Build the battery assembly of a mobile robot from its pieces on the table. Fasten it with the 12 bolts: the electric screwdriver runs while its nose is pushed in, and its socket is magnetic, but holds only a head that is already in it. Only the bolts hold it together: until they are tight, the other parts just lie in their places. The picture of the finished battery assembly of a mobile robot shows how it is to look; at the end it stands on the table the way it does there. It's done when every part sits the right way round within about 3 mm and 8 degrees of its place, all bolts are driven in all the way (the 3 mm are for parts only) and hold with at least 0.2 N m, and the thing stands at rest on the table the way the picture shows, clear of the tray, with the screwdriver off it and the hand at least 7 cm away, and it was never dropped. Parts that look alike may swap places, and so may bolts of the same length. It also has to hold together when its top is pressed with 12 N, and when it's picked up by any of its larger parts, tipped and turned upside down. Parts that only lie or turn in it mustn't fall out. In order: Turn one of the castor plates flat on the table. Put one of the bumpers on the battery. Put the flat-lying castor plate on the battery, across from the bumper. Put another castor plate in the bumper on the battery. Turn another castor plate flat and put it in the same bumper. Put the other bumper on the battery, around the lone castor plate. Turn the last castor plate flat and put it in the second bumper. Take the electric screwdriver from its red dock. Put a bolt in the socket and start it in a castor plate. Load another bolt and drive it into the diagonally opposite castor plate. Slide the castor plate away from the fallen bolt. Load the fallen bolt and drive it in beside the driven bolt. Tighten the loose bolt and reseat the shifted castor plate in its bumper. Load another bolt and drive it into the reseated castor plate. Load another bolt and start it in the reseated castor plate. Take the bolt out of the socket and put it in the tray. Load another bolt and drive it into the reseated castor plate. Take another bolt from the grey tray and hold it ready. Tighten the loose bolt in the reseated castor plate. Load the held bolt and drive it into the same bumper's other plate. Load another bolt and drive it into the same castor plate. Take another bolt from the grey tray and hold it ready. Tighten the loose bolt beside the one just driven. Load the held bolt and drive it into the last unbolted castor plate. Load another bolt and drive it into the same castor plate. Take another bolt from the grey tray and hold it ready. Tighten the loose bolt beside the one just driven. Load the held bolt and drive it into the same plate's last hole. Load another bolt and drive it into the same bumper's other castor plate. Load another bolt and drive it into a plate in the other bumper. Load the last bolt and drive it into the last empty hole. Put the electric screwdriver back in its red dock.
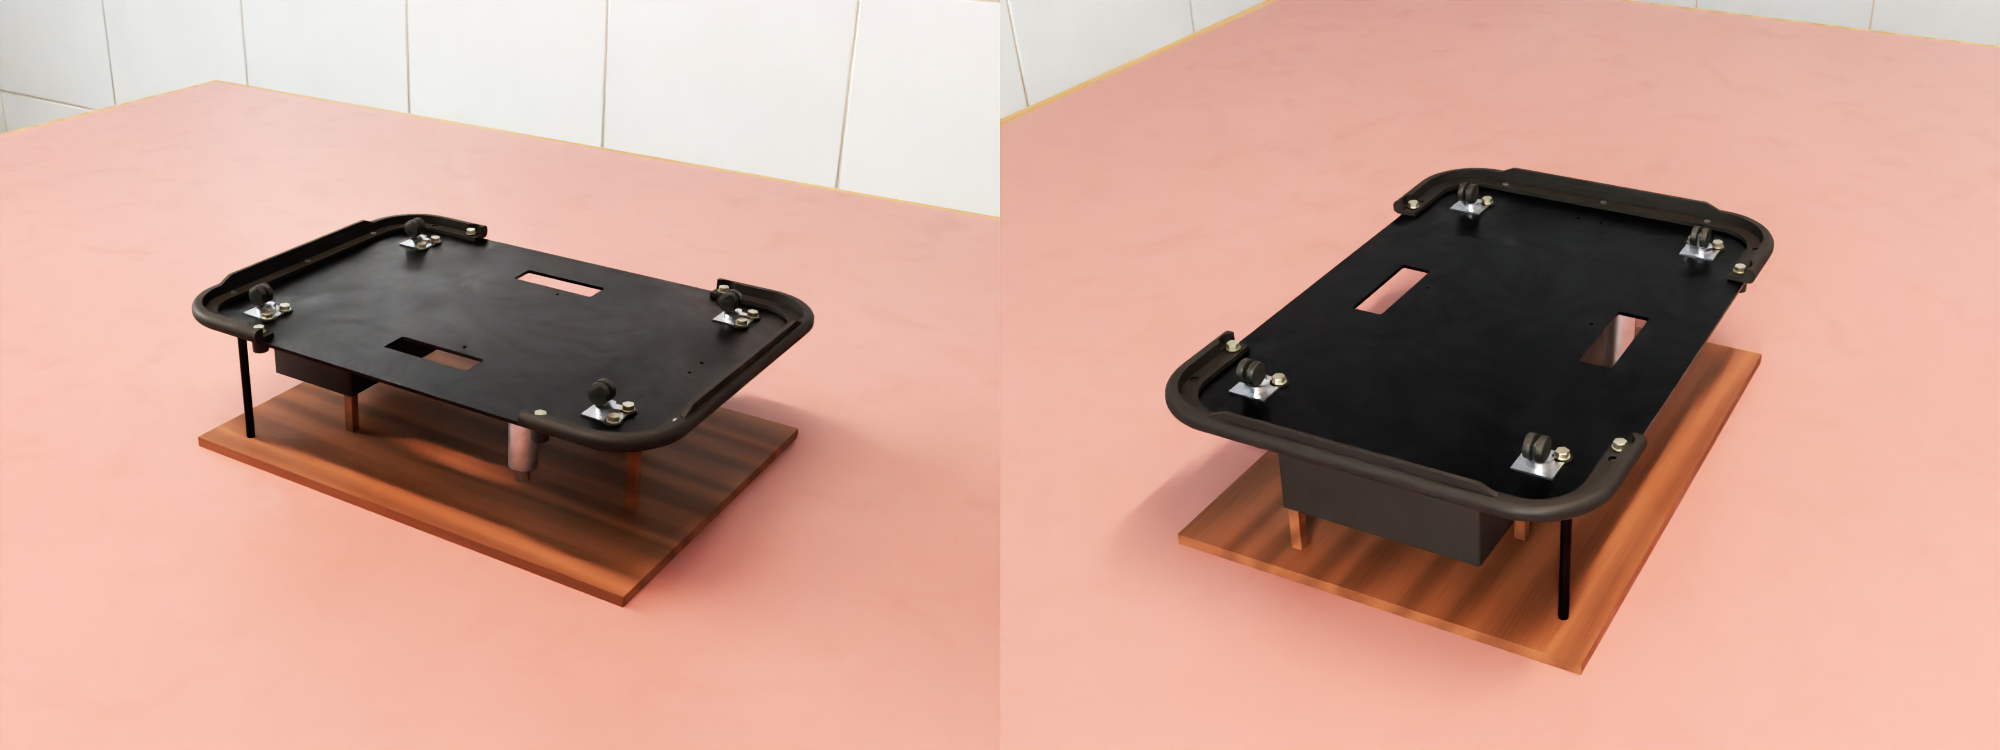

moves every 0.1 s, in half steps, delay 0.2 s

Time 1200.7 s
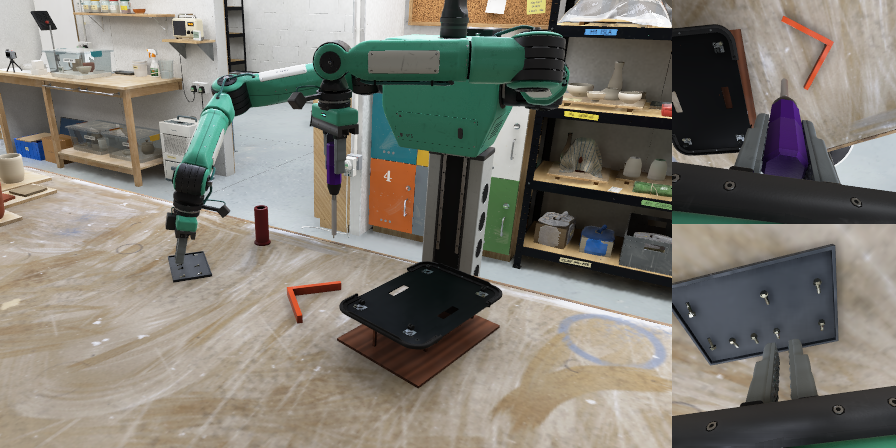C522 R401654562479598493532500405010e424563652 L500581521502600500451500587028e592524511

R598478468508522459505
R605480463508524456497
R608478458506524455500
R610480459503526452500
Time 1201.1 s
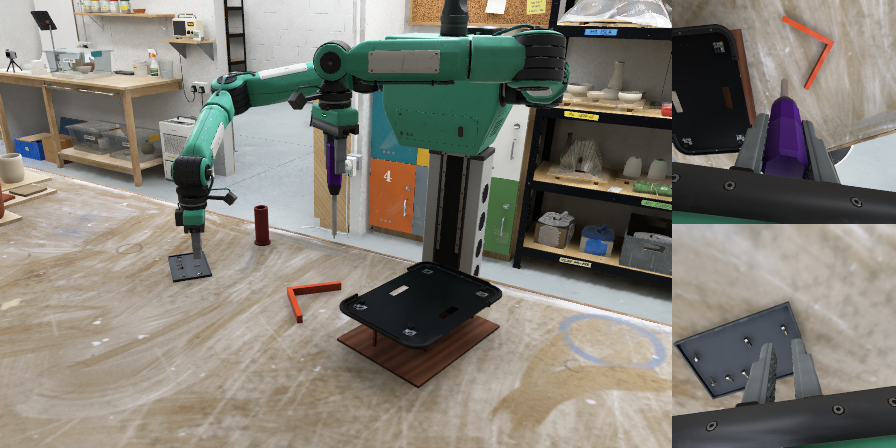C522 R417648557503600499518498402015e425562645 L500581520502600500451500587028e592524511

R607482463500526453500e511524471
R609484464500526453500
R610482459497526453500
R609480456493526452500
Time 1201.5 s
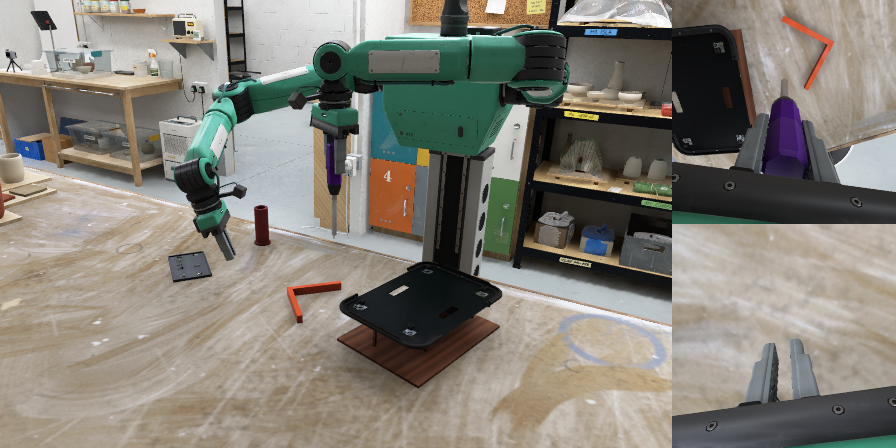C522 R440644548537593498499498400012e427567639 L500581520502600500451500587028e592524511

R610476452491526451500
R607476453488526452500
R604476453486526455500
R604474453485526456500e520552500
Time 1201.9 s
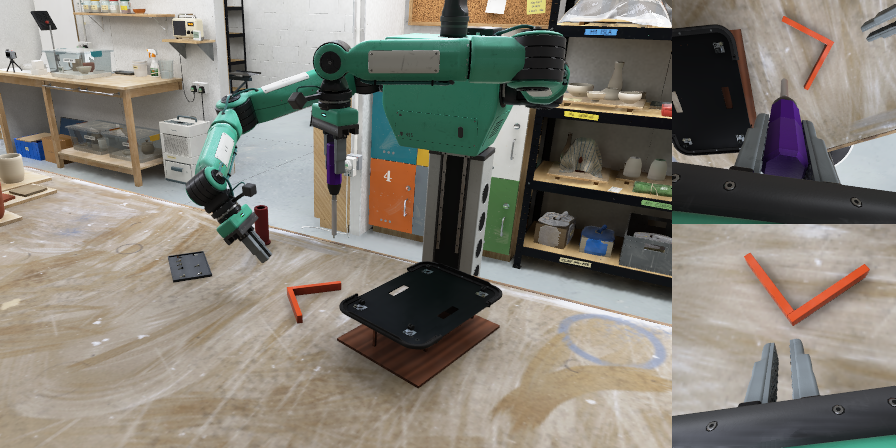C522 R463640538565574485479499402012e430575637 L500581521502600500451500587028e592524511

R600472452484524458500
R590476459483522463500
R577482467485520469500
R561486475488516476500
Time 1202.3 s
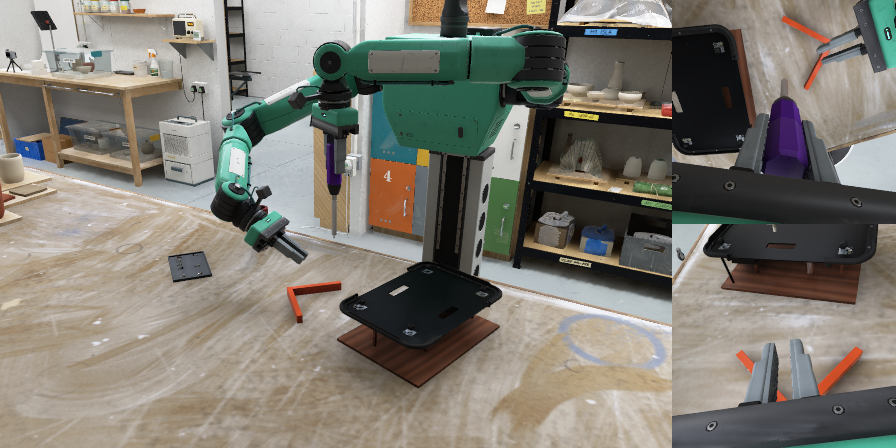C522 R485635528581547466461500408012e434586637 L500581521502600500451500587028e592524511

R546490482490510483500
R530494487494506491500
R519494491
R512496497
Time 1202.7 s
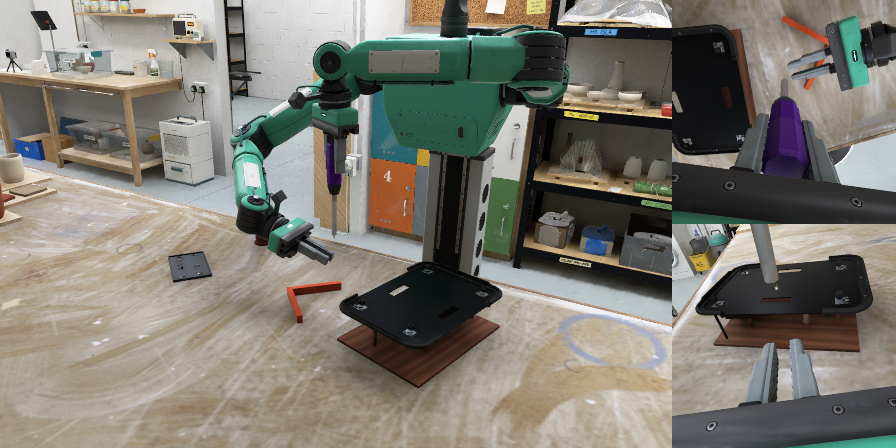C522 R498632522584528453451500413012e439596638 L500581521502600500451500587028e592524511

hold
hold
hold
hold
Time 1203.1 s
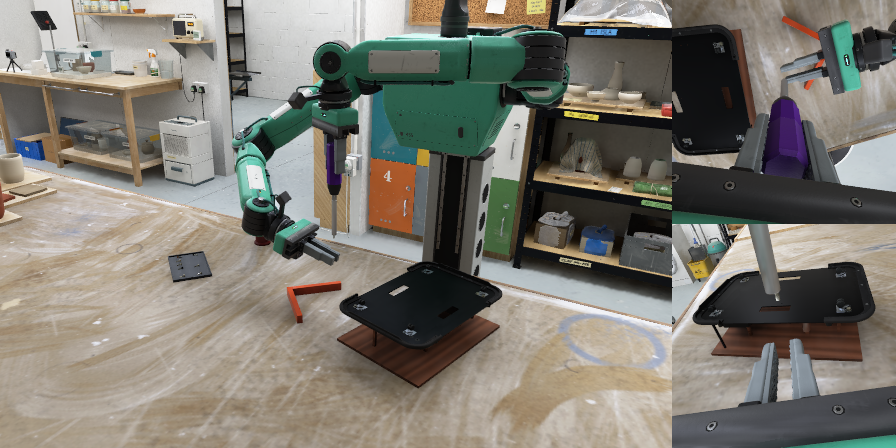C522 R501632520584526452450500413012e440597637 L500581520502600500451500587028e592524511

hold
hold
hold
hold
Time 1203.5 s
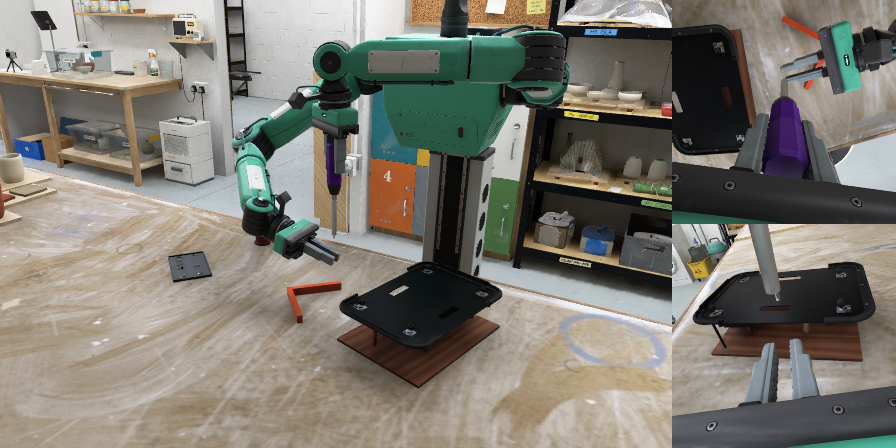C522 R501632520584526452450500413012e440597637 L500581521502600500451500587028e592524511

hold
hold
hold
hold
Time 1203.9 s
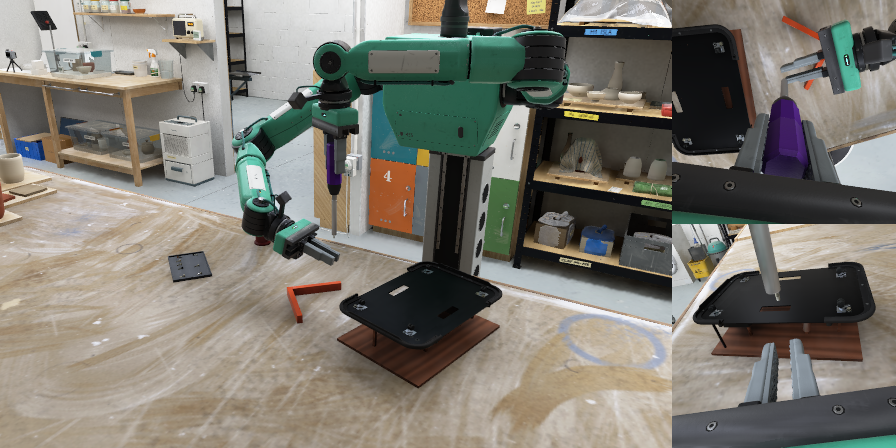C522 R501632520584526452450500413012e440597637 L500581521502600500451500587028e592524511

hold
hold
hold
hold
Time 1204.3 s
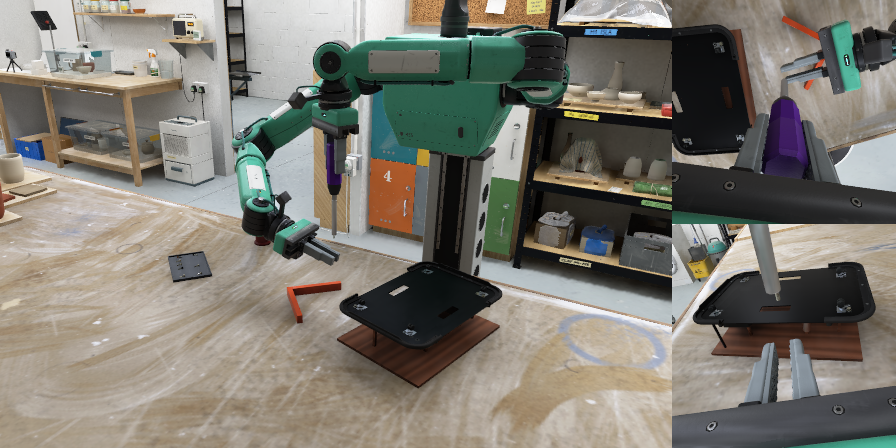C522 R501632520584526452450500413012e440597637 L500581521502600500451500587028e592524511

hold
hold
hold
hold
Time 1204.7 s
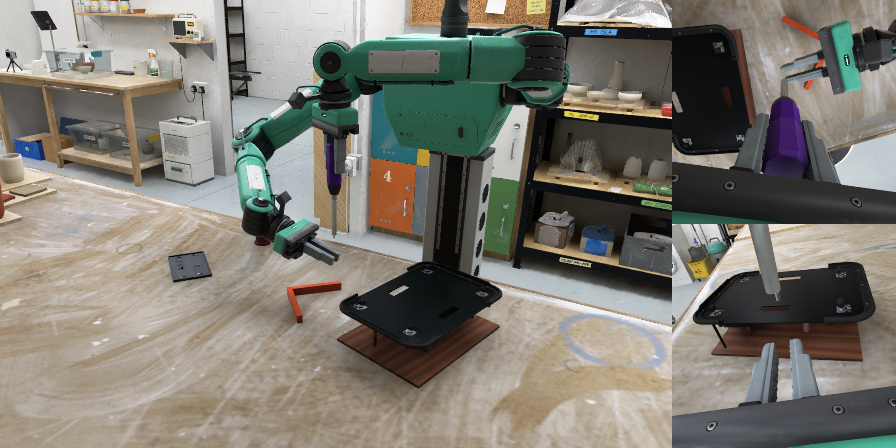C522 R501632520584526452450500413012e440597637 L500581521502600500451500587028e592524511

hold
hold
hold
hold
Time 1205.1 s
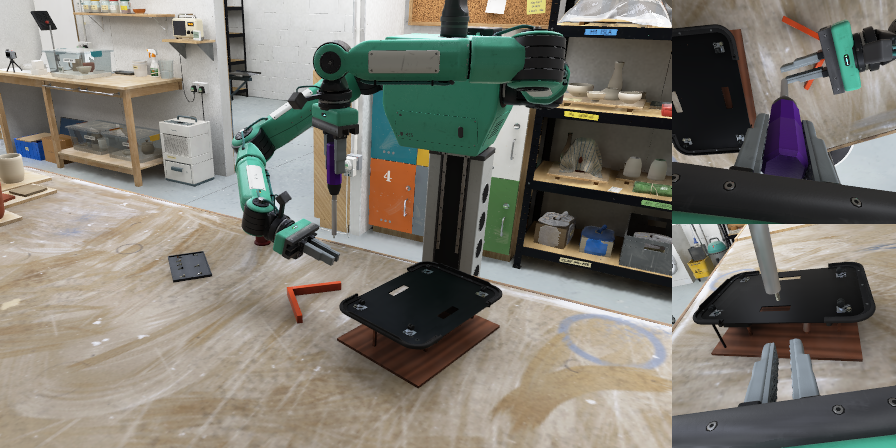C522 R501632520584526452450500413012e440597637 L500581521502600500451500587028e592524511

hold
hold
hold
hold
hold
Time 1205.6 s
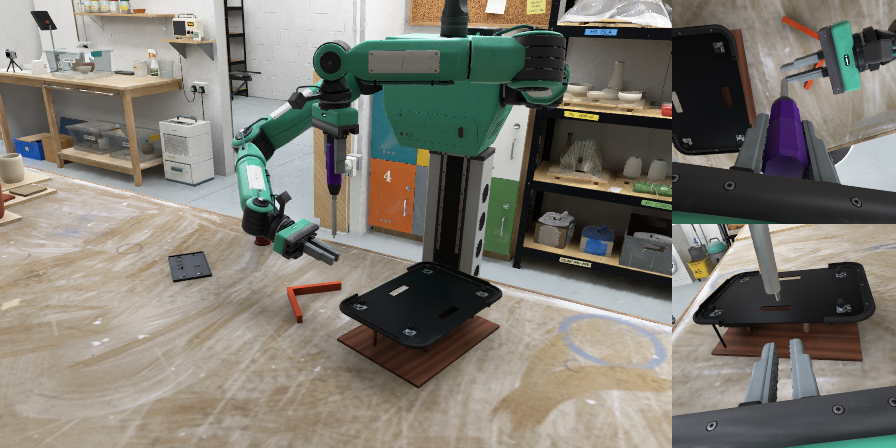C522 R501632520584526452450500413012e440597637 L500581521502600500451500587028e592524511

hold
hold
hold
hold
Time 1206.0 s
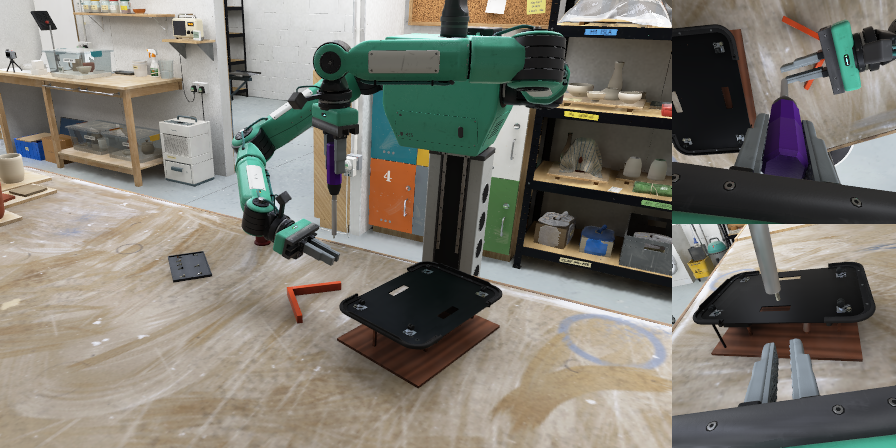C522 R501632520584526452450500413012e440597637 L500581521502600500451500587028e592524511

hold
hold
hold
hold
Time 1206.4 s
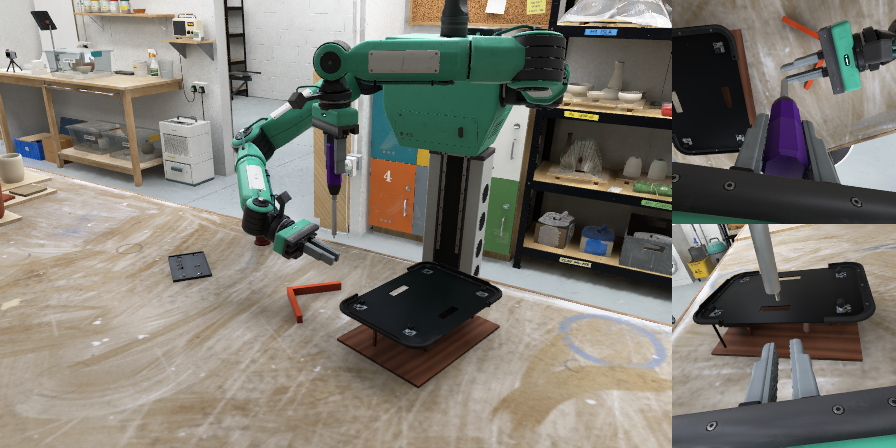C522 R501632520584526452450500413012e440597637 L500581521502600500451500587028e592524511

hold
hold
hold
hold
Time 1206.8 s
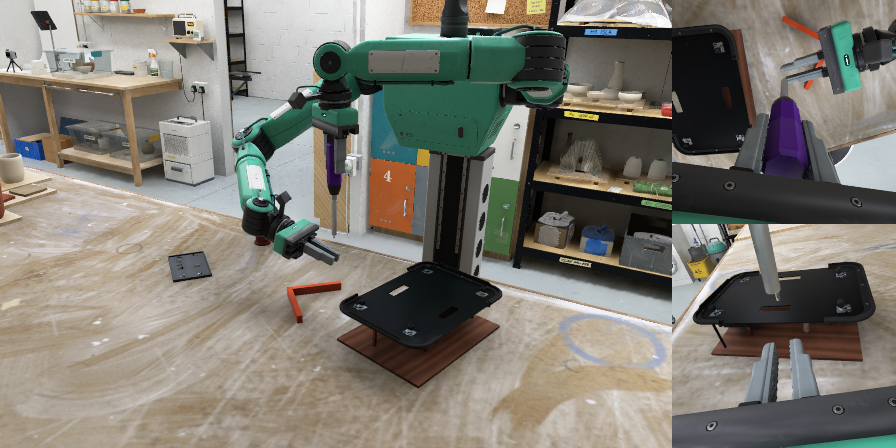C522 R501632520584526452450500413012e440597637 L500581521502600500451500587028e592524511

hold
hold
hold
hold
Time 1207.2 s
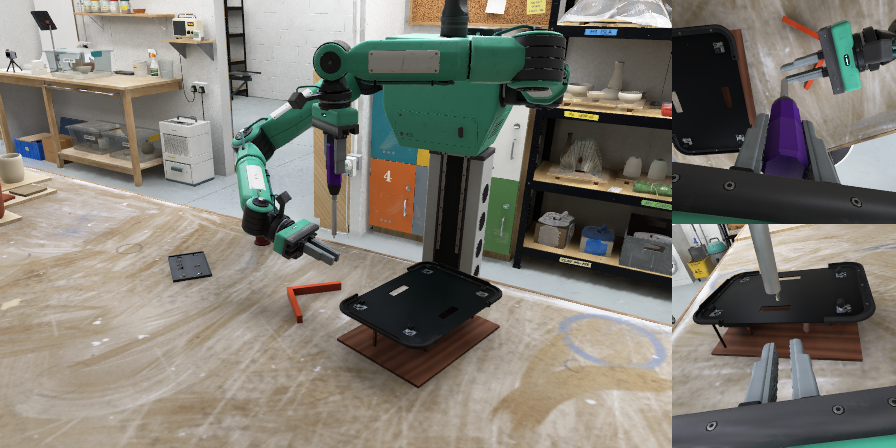C522 R501632520584526452450500413012e440597637 L500581521502600500451500587028e592524511

hold
hold
hold
hold
hold
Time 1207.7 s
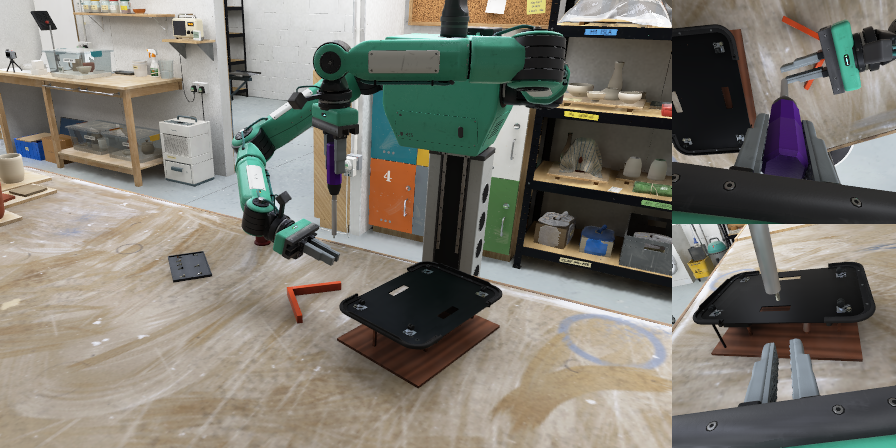C522 R501632520584526452450500413012e440597637 L500581521502600500451500587028e592524511

hold
hold
hold
hold
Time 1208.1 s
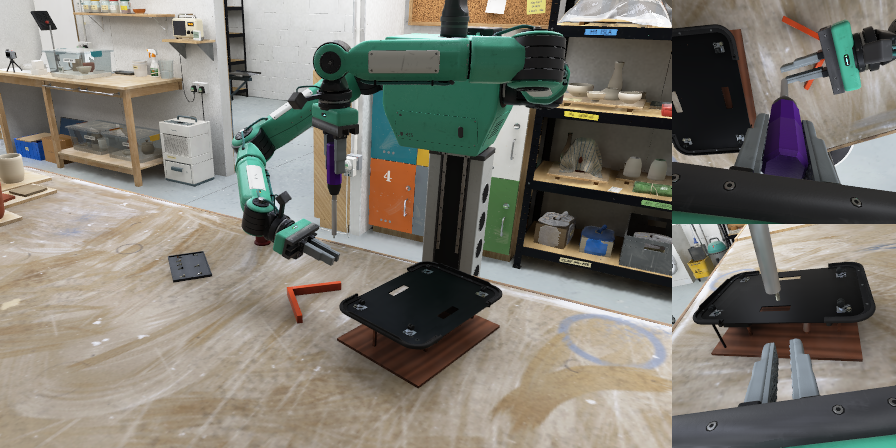C522 R501632520584526452450500413012e440597637 L500581521502600500451500587028e592524511

hold
hold
hold
hold
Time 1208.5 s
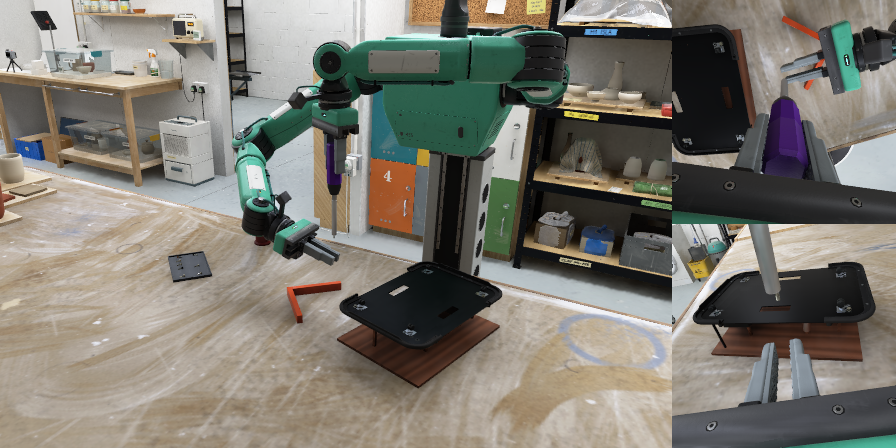C522 R501632520584526452450500413012e440597637 L500581521502600500451500587028e592524511

hold
hold
hold
hold
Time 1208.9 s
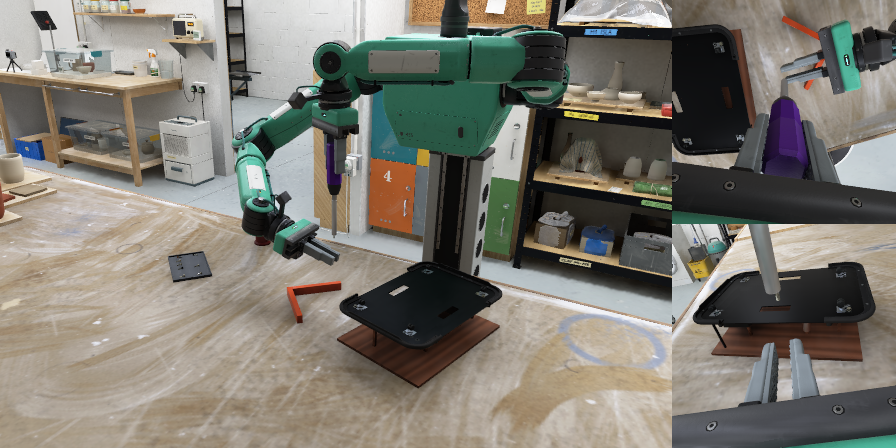C522 R501632520584526452450500413012e440597637 L500581521502600500451500587028e592524511

hold
hold
hold
hold
